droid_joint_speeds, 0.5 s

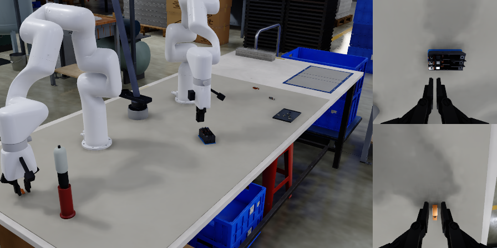R joints -65 12 -13 140 5 29 -69, 141 -740 33, 0 0 -100, -23 -97 0, 23. L joints 38 9 10 128 -1 43 101, 372 -10 104, -1 0 -100, 79 -61 -1, 6. Camera 1234 -1352 788, -52 75 -41, 82 58 2

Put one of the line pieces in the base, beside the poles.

[0.00, 0.03, 0.00, -0.01, 0.02, -0.02, -0.01, 1.00, 0.00, 0.00, 0.00, 0.00, 0.00, 0.00, 0.00, 0.91]
